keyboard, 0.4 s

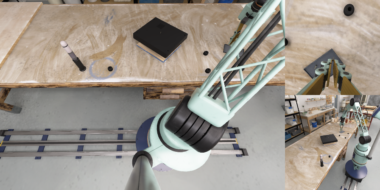R 667 576 696, 14 99 8, -38 -2 92, 6. Base. Head -26 65. Camera 653, 0 91 42, 100 0 0

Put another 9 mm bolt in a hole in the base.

> a53 r59 w3 k5 e27 j15 x2
